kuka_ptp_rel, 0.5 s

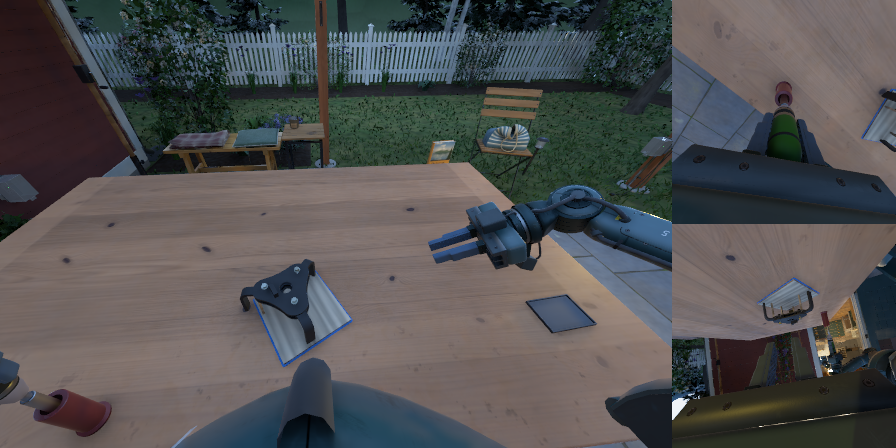R joints 42 79 -49 110 -44 57 -76, 402 -226 191, 10 86 -50, -99 11 -2, 21. L joints 109 109 -94 138 -83 104 -121, 235 401 205, 0 0 -100, 48 -88 0, 31. Torso joints 350. Base. Head -5 41. Camera 113 -7 526, 75 -6 -66, -8 -100 0

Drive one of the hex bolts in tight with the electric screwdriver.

R: PTP_REL {A1 -0.07, A2 -0.04, A3 -0.04, A4 -0.07, A5 -0.01, A6 -0.03, A7 -0.10}
L: PTP_REL {A1 1.43, A2 -10.68, A3 7.05, A4 -2.79, A5 8.56, A6 4.46, A7 9.43}
L: GRIP(0.0)
